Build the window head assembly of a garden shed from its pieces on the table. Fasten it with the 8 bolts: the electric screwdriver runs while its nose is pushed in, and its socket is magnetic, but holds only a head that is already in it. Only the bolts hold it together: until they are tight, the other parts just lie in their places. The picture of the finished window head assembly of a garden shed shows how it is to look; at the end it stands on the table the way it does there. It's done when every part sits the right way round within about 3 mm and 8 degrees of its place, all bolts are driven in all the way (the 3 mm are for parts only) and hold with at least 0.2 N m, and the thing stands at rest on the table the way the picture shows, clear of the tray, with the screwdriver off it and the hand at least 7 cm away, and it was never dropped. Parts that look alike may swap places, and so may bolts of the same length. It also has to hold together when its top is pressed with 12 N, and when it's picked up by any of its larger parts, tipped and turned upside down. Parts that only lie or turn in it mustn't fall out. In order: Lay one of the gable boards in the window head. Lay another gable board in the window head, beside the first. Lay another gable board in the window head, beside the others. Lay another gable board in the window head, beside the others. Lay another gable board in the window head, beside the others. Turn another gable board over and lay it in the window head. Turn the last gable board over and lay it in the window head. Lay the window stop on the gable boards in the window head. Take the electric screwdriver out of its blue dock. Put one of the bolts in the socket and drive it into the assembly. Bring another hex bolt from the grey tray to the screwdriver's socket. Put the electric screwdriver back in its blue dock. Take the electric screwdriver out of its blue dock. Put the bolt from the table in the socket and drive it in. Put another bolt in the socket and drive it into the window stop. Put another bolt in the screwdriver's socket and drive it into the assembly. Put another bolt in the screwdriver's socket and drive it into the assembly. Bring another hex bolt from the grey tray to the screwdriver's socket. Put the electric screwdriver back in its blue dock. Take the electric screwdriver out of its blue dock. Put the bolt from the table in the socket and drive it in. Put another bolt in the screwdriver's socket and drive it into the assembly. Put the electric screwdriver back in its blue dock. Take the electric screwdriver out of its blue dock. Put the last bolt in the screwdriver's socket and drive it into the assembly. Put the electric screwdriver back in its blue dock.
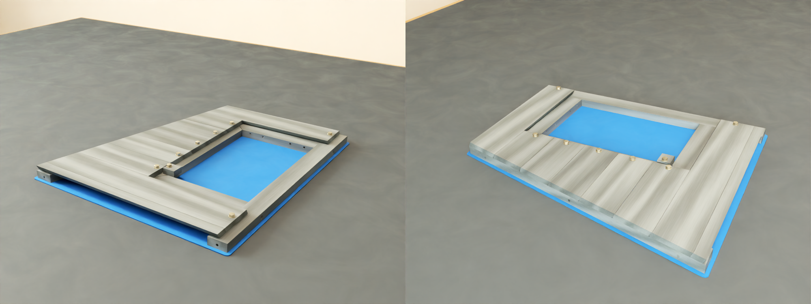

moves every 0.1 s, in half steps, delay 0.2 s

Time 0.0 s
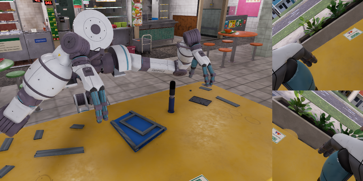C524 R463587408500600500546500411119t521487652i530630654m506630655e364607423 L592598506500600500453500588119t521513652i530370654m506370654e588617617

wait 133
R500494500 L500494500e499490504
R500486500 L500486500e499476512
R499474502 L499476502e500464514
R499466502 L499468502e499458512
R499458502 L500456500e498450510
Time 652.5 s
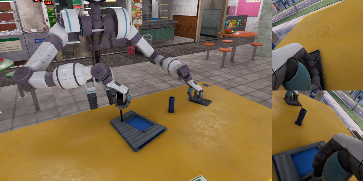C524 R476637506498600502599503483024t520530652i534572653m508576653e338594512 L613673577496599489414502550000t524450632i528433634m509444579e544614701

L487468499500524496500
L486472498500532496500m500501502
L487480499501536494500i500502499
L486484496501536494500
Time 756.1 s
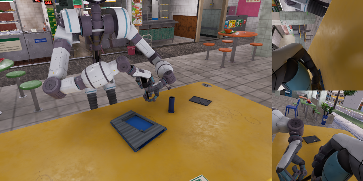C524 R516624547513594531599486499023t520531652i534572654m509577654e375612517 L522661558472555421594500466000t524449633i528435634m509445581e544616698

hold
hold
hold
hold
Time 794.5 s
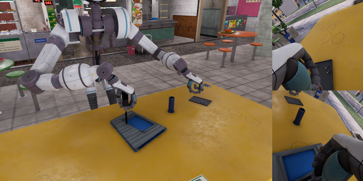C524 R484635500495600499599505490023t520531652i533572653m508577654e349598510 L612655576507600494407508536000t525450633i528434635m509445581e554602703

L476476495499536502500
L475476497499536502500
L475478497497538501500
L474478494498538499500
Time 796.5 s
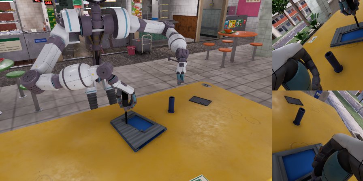C524 R484635500494600499599505490023t520531652i533572653m508577654e349598510 L577633569498598479520521596000t525450633i528434635m509445581e575551712

L463496494488536497500
L462498496488534497500e500524491
L462500496486534496500
L465504495486534496500
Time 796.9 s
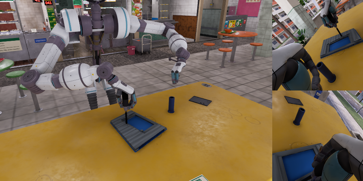C524 R484636500494600499599505490023t520531652i533572653m508577654e349598510 L568632568494596473545527585000t525450633i528434635m509445581e575555710

L465506495486534496500e498534486
L462510495486534493500
L462514496486532493500
L462520495486532493500e491550487
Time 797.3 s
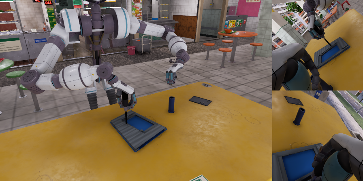C524 R484635499495600499599505490023t520531652i533572653m508577654e349598511 L559633566490593464569533565000t525450633i528434635m509445581e574562708

L463520494484532492500
L463522494482530491500
L463524494482530491500
L462528495480530491500e485550484
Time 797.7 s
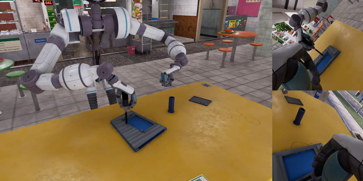C524 R484635499494600499599505490023t520531652i533572653m508577654e349598511 L551638564486588455584535542000t525450633i528434635m509445581e571574705

L465532495481528489500
L468534494481528489500
L466534493478528490500
L465538495478526490500
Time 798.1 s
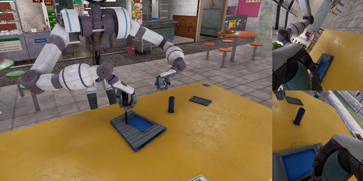C524 R484636500494600499599505490023t520531652i533572653m508577654e349598510 L544643563483583447592532521000t525450633i528434635m509445581e567586701

L464538496477524487500
L466536497478524485500
L466538497478524485500
L465536495476522486500t501497499
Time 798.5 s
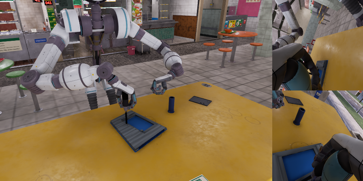C524 R484635500494600499599505490023t520531652i533572653m508577654e349598510 L535652561478573436597524494000t525450633i528434635m509445581e562596699

L464532496474520485500e478530496
L466528497474520485500
L469522496476518486500
L470516497479514488500
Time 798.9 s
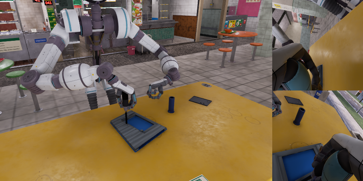C524 R484635499494600499599505490023t520531652i533572653m508577654e349598510 L529658560474564427596512477000t525450633i528434635m509445581e556604698

L478506496486510491500
L486502498492506494500
L494500499
hold
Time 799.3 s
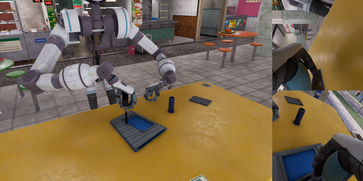C524 R484635499494600499599505490023t520531652i533572653m508577654e349598510 L522660558471555422594500466000t525450633i528434635m509445581e553607698

hold
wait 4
R500496500
R500490500
R501482503
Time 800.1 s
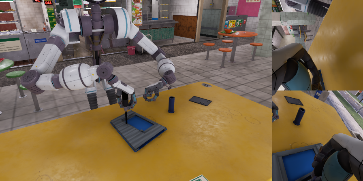C524 R484635500494600499599505490023t520531652i533572653m508577654e349598510 L522661559471555422594500466000t525450633i528434635m509445581e553607698

R500468504500496500500
R503456508501490498500
R508454515503480493500
R514460522504470491500
